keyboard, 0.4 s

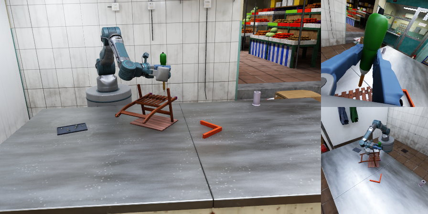R 31 250 1380, 80 9 60, 60 0 -80, 25. Base. Camera 534, -1 32 95, 100 3 0

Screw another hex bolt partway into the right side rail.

> f11 x25
